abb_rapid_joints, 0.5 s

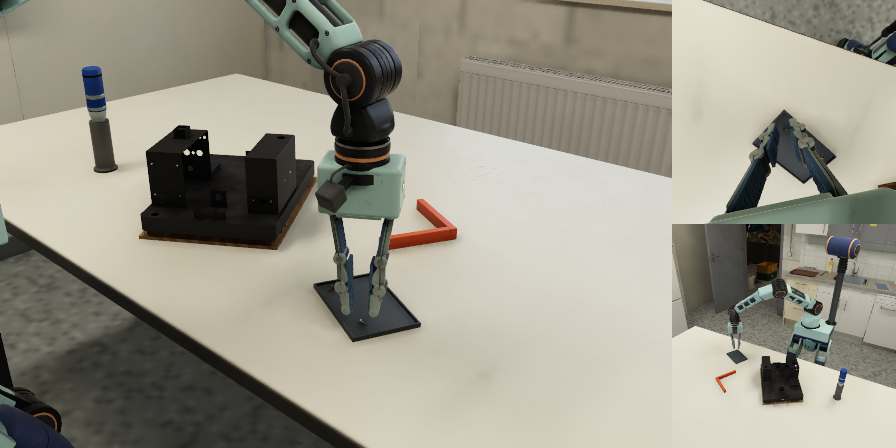R joints 25 56 -41 86 42 54 69, 381 -443 54, 0 -1 -100, -53 85 0, 20. Torso joints 326. Base. Camera -203 -953 514, 66 62 -42, 69 -73 0
MoveAbsJ [25.3,56.0,-40.6,86.3,41.9,53.6,68.8], vmax, fine, tool0;
g_MoveTo 20.4;
Set_torso [326.1];
Set_base [0.0,0.0,0.0];

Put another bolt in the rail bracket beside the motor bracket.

MoveAbsJ [30.4,53.9,-32.2,84.5,33.4,51.3,35.8], vmax, fine, tool0;
g_MoveTo 13.8;
Set_base [0.0,-0.2,0.0];
